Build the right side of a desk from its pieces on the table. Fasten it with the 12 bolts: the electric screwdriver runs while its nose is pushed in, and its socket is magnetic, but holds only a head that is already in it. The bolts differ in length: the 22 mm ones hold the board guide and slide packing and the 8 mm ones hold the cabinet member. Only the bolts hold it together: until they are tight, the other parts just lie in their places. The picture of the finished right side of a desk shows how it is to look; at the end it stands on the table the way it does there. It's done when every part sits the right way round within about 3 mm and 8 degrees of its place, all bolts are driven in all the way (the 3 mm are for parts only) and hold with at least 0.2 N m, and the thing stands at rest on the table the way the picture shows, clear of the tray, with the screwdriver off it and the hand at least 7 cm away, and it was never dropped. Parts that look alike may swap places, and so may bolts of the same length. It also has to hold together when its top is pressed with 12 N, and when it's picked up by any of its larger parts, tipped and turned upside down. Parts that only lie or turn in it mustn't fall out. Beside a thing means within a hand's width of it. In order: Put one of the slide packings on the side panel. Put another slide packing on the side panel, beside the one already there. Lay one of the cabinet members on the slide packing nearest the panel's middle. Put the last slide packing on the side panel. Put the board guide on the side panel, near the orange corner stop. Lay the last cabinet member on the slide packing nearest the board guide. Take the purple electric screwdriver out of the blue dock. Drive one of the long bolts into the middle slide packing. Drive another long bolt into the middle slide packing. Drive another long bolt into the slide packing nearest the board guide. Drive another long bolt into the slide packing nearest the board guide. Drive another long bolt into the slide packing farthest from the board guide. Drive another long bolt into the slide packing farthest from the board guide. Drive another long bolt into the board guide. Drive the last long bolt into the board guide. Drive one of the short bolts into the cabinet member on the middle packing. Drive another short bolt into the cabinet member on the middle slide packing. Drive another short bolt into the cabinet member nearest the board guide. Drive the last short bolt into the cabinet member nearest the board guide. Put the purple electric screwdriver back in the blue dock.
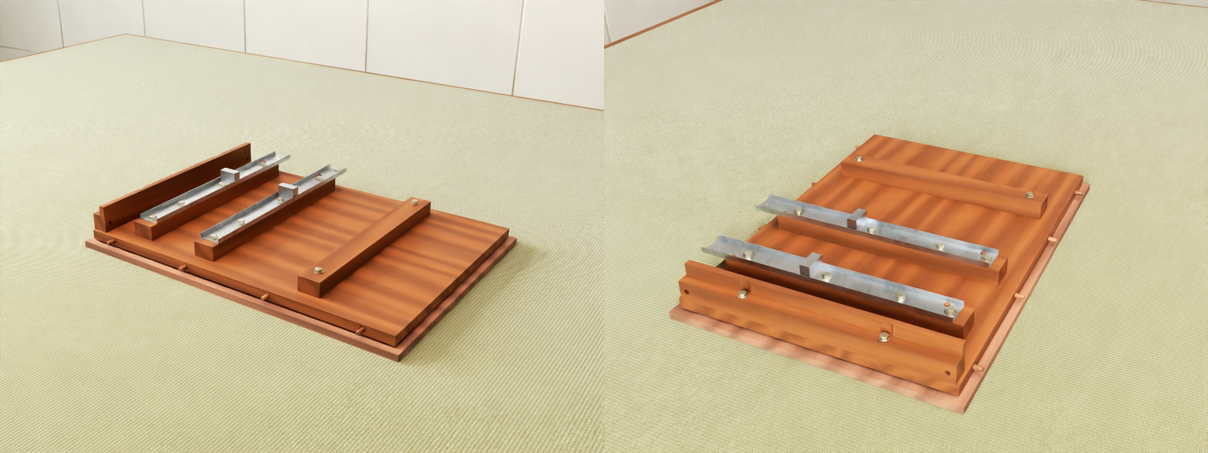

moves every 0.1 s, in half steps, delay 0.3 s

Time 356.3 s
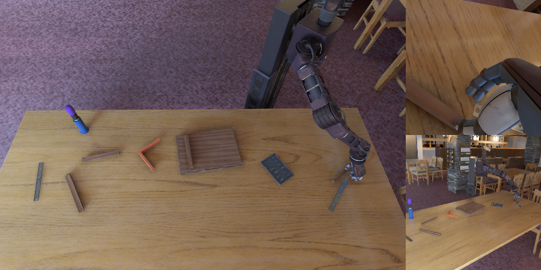C559 R687792371493599512556514419035t512516604i520563606m505563606r492535553l482534548e622706395

R492496516
R490506520l500499501
R490514518
R494518508
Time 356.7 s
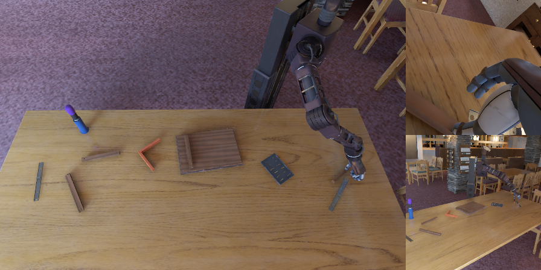C559 R687791371501600501557500418044t512511605i520567606m505568606r491534555l482534549e618707395

R502514498
R508506490
R512500486
R512496486
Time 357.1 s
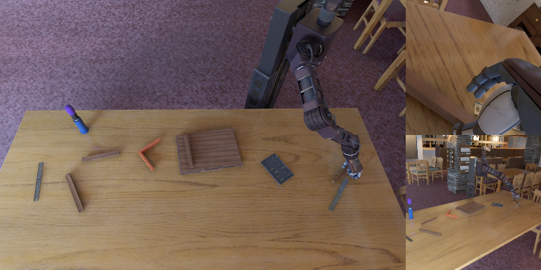C559 R686794373501600501557500418044t512511604i520568606m505568606r491534555l482533550e618709395

R512494488
R510496488
R510494488
R508490488e512490500
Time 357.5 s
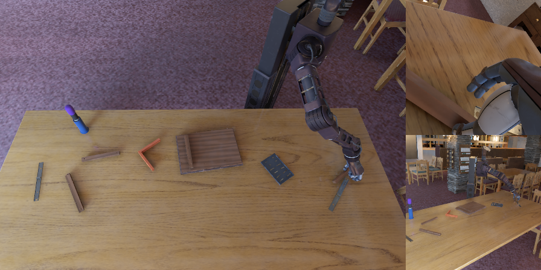C559 R688794370501600501557501418044t512511604i520568606m505568606r491534555l482533550e620710395

R506480494t501501500
R500466502
R488452514
R474440528
